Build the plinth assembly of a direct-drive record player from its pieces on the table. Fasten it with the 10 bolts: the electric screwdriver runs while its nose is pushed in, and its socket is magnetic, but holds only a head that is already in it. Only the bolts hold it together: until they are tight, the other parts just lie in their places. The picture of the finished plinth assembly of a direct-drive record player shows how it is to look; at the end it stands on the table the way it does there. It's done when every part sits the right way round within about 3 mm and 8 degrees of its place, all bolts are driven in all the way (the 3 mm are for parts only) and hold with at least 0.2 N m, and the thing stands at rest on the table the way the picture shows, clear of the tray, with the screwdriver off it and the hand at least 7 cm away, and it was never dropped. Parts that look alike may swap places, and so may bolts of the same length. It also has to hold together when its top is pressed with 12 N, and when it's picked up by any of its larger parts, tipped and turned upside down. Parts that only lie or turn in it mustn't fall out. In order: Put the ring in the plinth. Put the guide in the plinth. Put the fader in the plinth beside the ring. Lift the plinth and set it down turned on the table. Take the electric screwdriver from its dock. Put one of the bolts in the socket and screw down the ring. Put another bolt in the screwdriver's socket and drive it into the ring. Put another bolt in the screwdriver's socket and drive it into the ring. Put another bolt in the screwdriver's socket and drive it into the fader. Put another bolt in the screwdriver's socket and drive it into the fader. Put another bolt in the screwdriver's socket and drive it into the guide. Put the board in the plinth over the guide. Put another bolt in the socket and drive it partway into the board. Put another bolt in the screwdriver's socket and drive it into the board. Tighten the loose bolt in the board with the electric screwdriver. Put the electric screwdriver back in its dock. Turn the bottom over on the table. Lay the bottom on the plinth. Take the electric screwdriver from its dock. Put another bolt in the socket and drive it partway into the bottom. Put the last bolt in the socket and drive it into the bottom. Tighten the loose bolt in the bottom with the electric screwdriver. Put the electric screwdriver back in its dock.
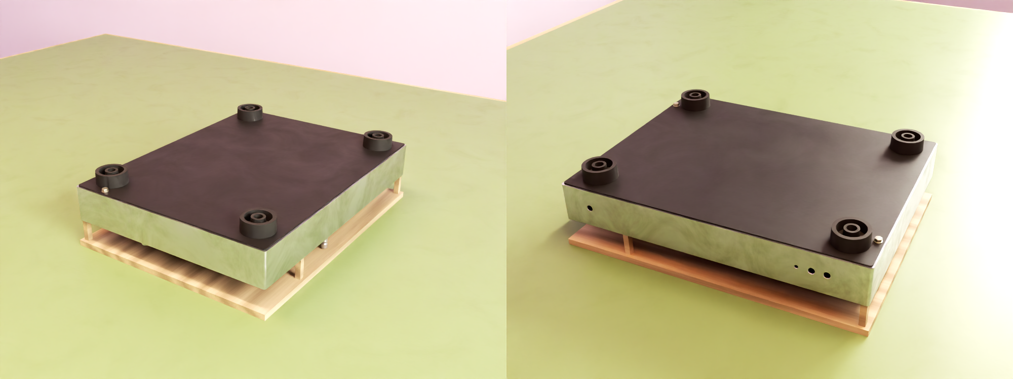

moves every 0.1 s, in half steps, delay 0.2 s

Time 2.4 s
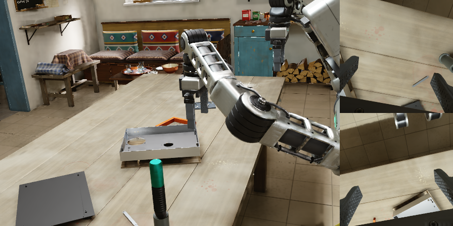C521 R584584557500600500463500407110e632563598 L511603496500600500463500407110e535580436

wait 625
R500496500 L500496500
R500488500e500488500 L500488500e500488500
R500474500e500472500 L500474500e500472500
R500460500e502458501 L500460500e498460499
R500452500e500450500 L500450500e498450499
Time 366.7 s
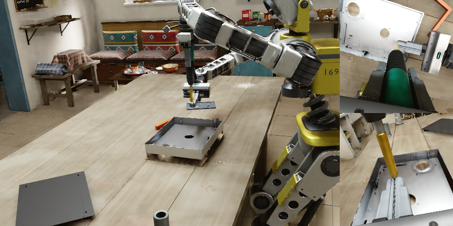C521 R513632610475529408403500526001e585600700 L513590610499600500541500591032e526546540

L501500498500538500500
L500500500500538500500
L500500500498538499500
L500500500498538499500
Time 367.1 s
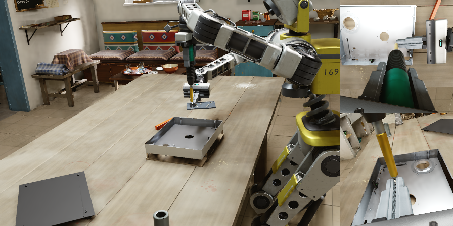C521 R513631610475529408403500526002e585600700 L513590610499600501565500576032e525548539

L500502500500538500500
L500502500500538500500
L500502500500526500500
L500502500500510500500
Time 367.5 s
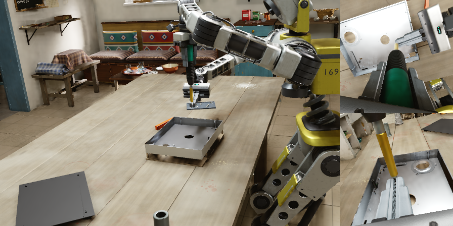C521 R513632610475529408404500526002e585600700 L513590610500600500584500554032e525549540

hold
hold
hold
hold
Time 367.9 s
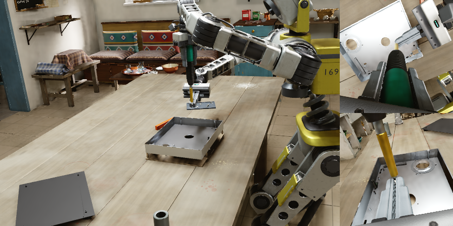C521 R513632610475529408403500526002e585600700 L513590610500600500588500547032e525549540

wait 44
L500500500
L500498500
L502496501
hold
L503500499
L503502499
L500502500500504500500
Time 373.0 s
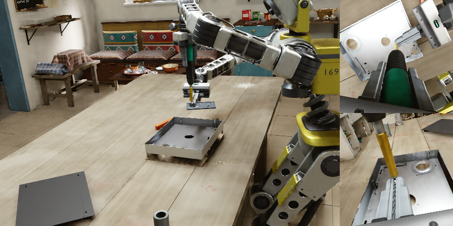C521 R513631610475528407403500526002e585600700 L513590610499600500588500547032e525549540

L500504500500518500500
L500504500500532500500
L500502500500538500500
L500502500498538499500
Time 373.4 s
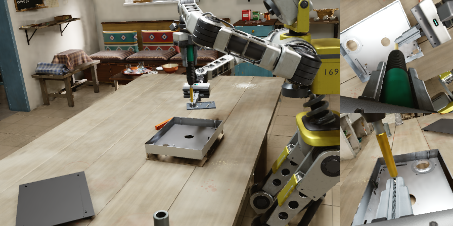C521 R513632610475529408404500526002e585600700 L513590610499600501592500539032e525550539

L500502500498538499500
L500502500500540500500
L500502500500540500500
L500502500500538500500
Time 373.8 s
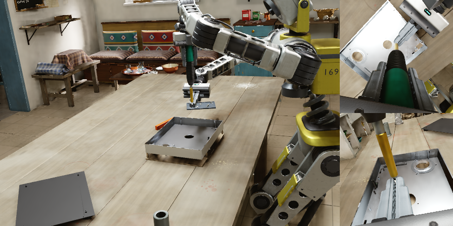C521 R513632610475529408403500526002e585600700 L513590610500600500599500515032e524551540

L500502500500538500500
L500502500500540500500
L500502500500540500500
L500502500500538500500
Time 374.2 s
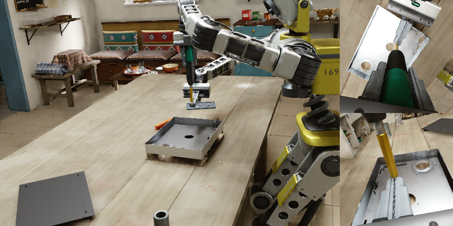C521 R513632610475529408403500526001e585600700 L513590610500600501599500485032e524552540

L500502500498538499500
L499502497498538499500
L501502498500538500500
L501502498500540500500
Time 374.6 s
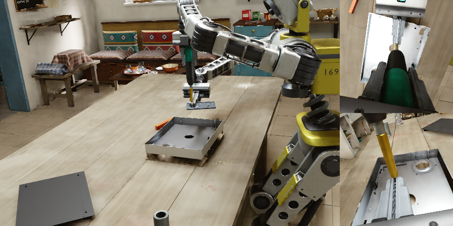C521 R513632610475529408404500526002e585600700 L512590610500600501590500457032e524553540

L500502500500540500500e502494501
L500502500498538499500e505484498
L500502500500538500500
L500504500499534502500
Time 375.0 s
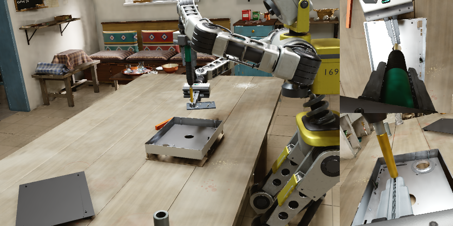C521 R513632610475529408403500526002e585600700 L512591610501600501571500430032e524552540

L500504500500520500500
hold
hold
L500502500499500502500
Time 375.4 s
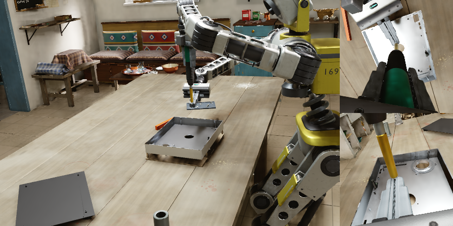C521 R513632610475529408404500526001e585600700 L512591610501600501556500417032e524552540

hold
hold
hold
hold
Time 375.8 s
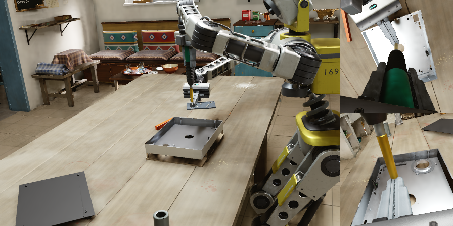C521 R513632610475529408404500526000e585600700 L512591610501600501556500417032e524552540

hold
hold
hold
hold
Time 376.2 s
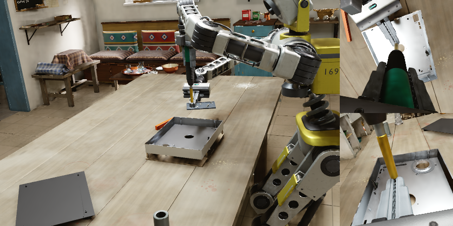C521 R513632610475529408404500526002e585600700 L512591610501600501556500417032e524552540

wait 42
L498500499
L498496499
L498492499
hold
hold
L500500500
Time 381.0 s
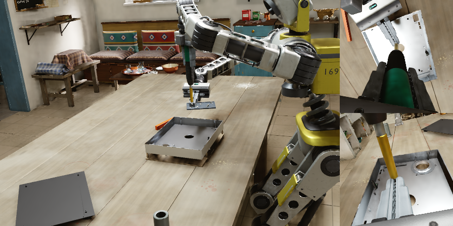C521 R513631610475528407404500526002e585600700 L512590610501600501556500417032e524552540

L500500500500498500500
L500502500500484500500
L500504500500468500500
L502502501500462500500
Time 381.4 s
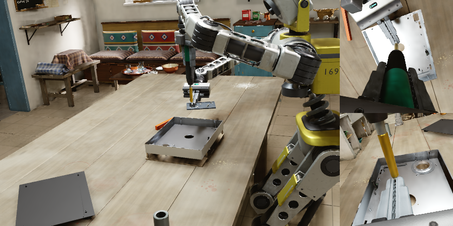C521 R513631610475528407403500526002e585600700 L512590610500600500558500418032e524552540

L502500501500462500500
L502500501500462500500
L502500501500462500500
L502500501500462500500
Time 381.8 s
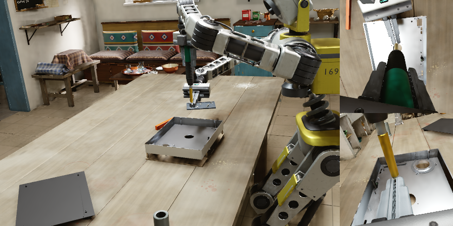C521 R513632610475529408403500526002e585600700 L512591610500600500578500438032e524551540

L503502499500462500500
L503502499503462499500
L500500500503462499500e504490495
L500500500500462500500
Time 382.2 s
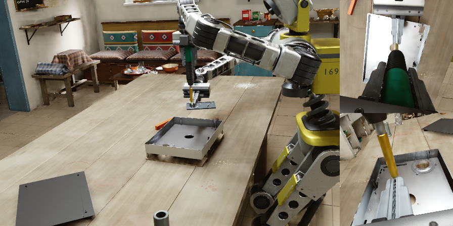C521 R513632610475529408403500526002e585600700 L513591610500600500593500463032e524550540

L502502501500460500500
L502502501500462500500
L500502500500462500500
L500502500500462500500
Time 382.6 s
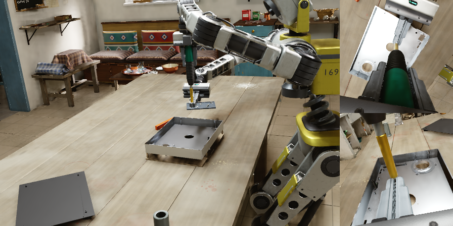C521 R513632610475529408403500526002e585600700 L513591610500600501600500492032e525548540

L502502501500462500500
L502502501500462500500
L502502501500462500500
L500502500500462500500
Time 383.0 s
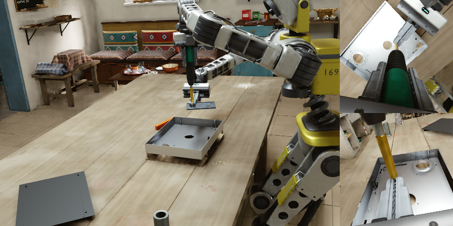C521 R513632610475529408403500526002e585600700 L513591610500600501598500520031e526547540

L500502500500464500500
L500502500500478500500
L500502500500492500500
hold
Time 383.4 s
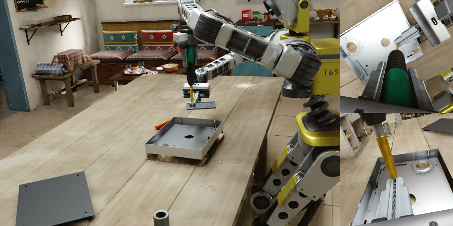C521 R513632610475529408403500526002e585600700 L513591610500600501589500546032e526546539

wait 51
L500500500
L498496499
L498492499
hold
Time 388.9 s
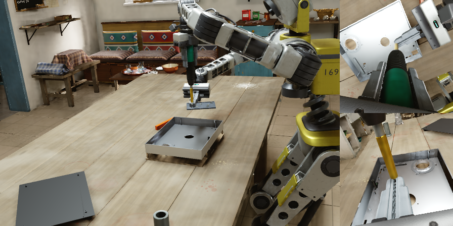C521 R513632610475529408403500526002e585600700 L513591610500600500588500547032e526546540

L501498498
L500500500
L500502500500504500500
L500502500500518500500
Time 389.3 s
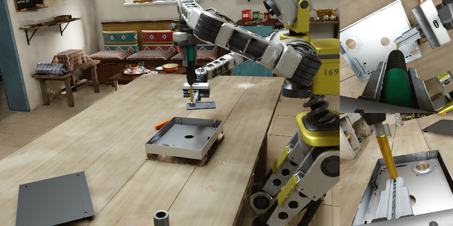C521 R513631610475528407403500526002e585600700 L513590610500600501588500547032e526546539

L500502500500532500500
L500502500500538500500
L500500500499538502500
L500500500499538502500
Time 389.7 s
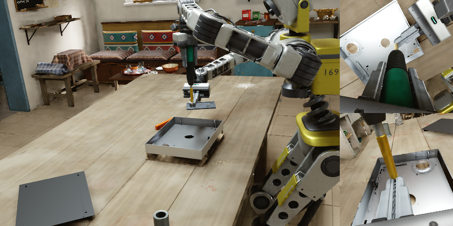C521 R513632610475529408404500526002e585600700 L513591610500600501595500532032e526547539

L500500500500540500500
L498502499500540500500
L500502500500538500500
L501500498500538500500
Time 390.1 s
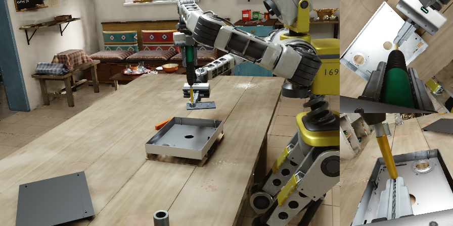C521 R513632610475529408404500526002e585600700 L513591610500600501600500503032e525549540

L501500498499538502500
L500500500500538500500
L500502500498538499500
L500502500500538500500
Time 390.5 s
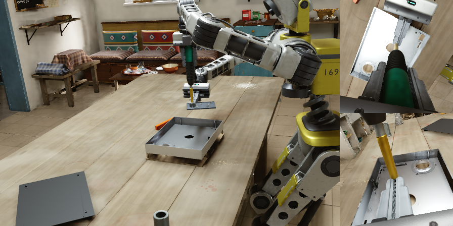C521 R513631610475529408403500526002e585600700 L513591610500600501597500474032e525550540

L501500498499538502500
L499500497500538500500
L500498500500538500500
L500498500500538500500
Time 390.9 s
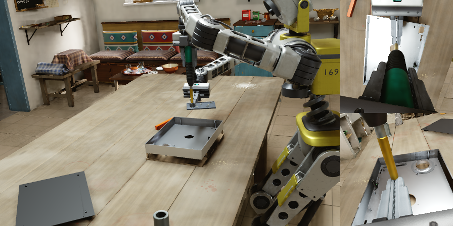C521 R513631610475529408404500526001e585600700 L513591610500600501585500447031e524551540

L500498500499538502500
L501500498500538500500
L501502498498536499500
L500500500498522499500
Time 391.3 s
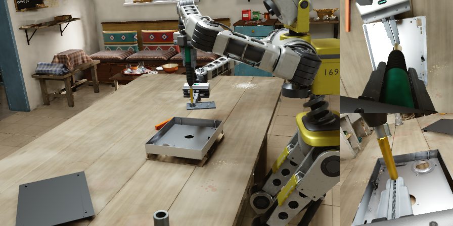C521 R513631610475528408404500526002e585600700 L512591610500600501566500425031e524553540

L500500500
hold
hold
hold
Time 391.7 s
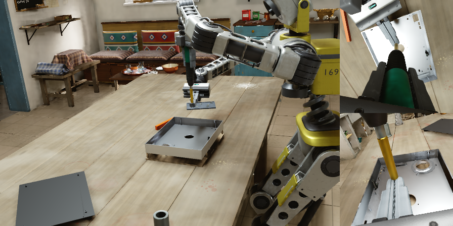C521 R513632610475529408403500526001e585600700 L512591610501600501556500417031e524553540

hold
hold
hold
hold
hold
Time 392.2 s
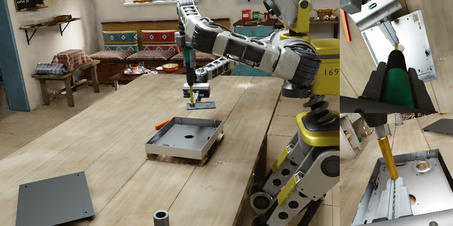C521 R513632610475529408403500526000e585600700 L512591610501600501556500417031e524553540

hold
hold
hold
hold
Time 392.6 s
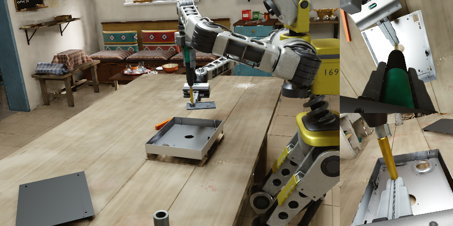C521 R513631610475529407403500526000e585600700 L512591610501600501556500417031e524553540

hold
hold
hold
hold
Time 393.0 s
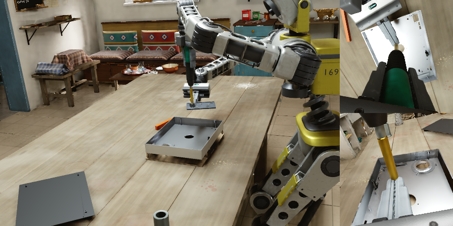C521 R513631610475529407403500526000e585600700 L512591610501600501556500417031e524553540

hold
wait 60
R500500500500500500514
R500500500500500500509
hold
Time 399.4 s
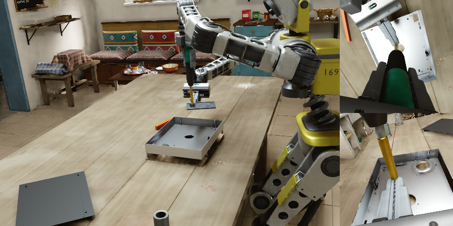C521 R513631610475529407403500526000e585600700 L512591610501600501556500417031e524553540

hold
R502500501500500500497
hold
R501500507500500500506 L499494497
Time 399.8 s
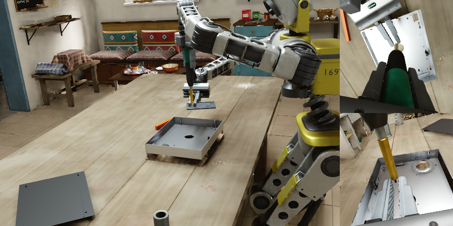C521 R513631610475529407403500526009e585600700 L512592610501600500556500417031e524553540

R506500520 L497484492
R509504536502504496500 L490484480
R511510547505512489500 L473504458
R509516555509520482500 L461526437e487512438
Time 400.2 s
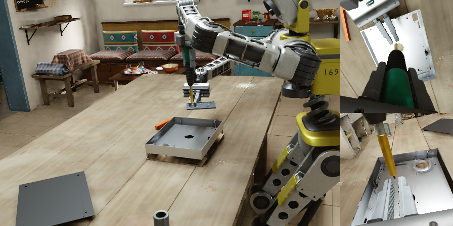C521 R513631612475529408403500526009e587600701 L512590609501600500556499417031e524553540

R507518559511524477500 L453532426
R506516561511524477500 L454532425
R506516561511524477500 L454534425499500502500
R504518560514526476500 L454534425
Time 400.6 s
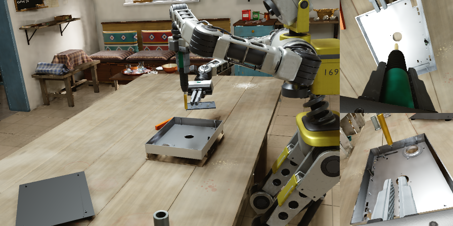C521 R516635625466539414410511541009e596593706 L503595595501600500556500417031e521556525

R504518560514526476500 L456534426
R506520561511524477500 L457534428
R507522559511524477500 L456536430
R509522560513524477500 L461538434
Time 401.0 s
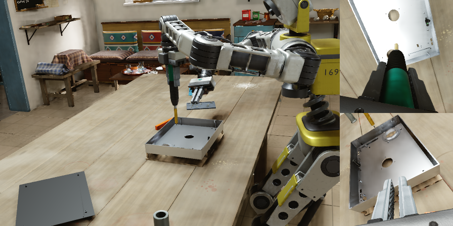C521 R517639639459553426422522559009e603587708 L493603578500600500556500417031e520562511

R511520561513524477500 L470544448
R511518561512526475500 L481546466
R511518561512526475500 L491540482
R512518563511526477500 L497530492
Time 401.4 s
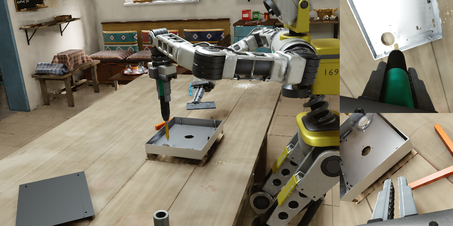C521 R519643650457565437436527572009e607585708 L486611567500600500556500417031e521566505

R513518562511526477500 L500518496
R513518562514524476500 L501510498
R513518562514524476500
R512516559511526477500
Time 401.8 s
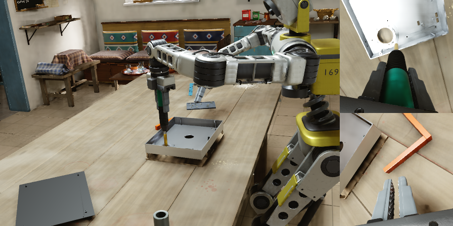C521 R521647665460579454460530587009e610583708 L485619564500600500556500417031e521570502

R512516559511526477500 L500498500
R511516561513524477500e491492500
R512516563513524477500
R514518562512524475500
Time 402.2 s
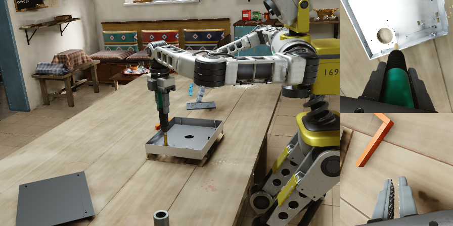C521 R524650677467588466480528594009e610582708 L485619564500600500556500417031e521570502

R514518562512526475500
R513516562513526477500
R513516562513524477500
R513516560513524477500
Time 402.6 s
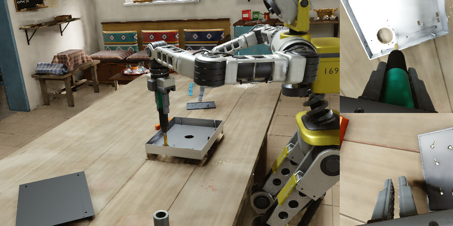C521 R527655692480596482506520598009e607582708 L485620564500600500556500417031e521570502

R515516556511526477500
R515514556511524477500
R514514553512522479500e470500497
R511516541510518483500
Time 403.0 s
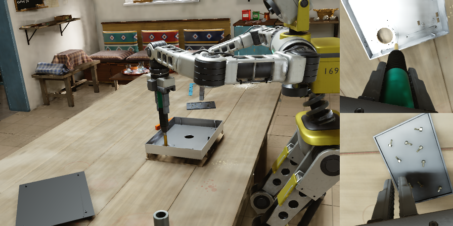C521 R530658705495600492527509596009e601583708 L485620564500600500556500417031e521570502

R505516522
R504516506502502496500
R502510501
hold
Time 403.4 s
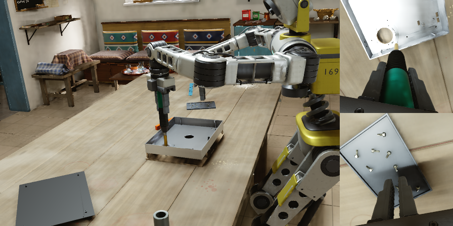C521 R532662712505600498537500593009e598584707 L485620564500600500556500417031e521570502

hold
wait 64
R500502500
R497506501 L499498497
R497512501 L498500495
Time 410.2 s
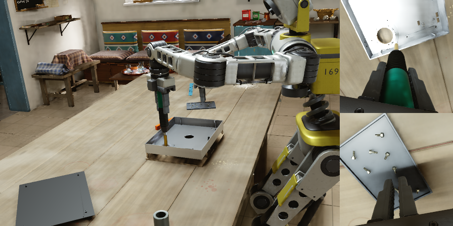C521 R532662712505600498537500593009e597584707 L485620564500600500556500417031e521570502

R497512501 L497502496
R497512501
R497510501 L500500500
R499510502
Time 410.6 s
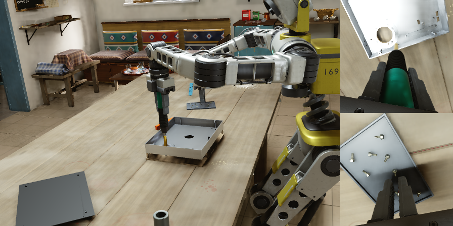C521 R531665712505600498537500593009e596585707 L484620563500600500556500417031e521570502

R502508501 L498500499
R502508501
R500506500 L499498497
R500506500500500500491
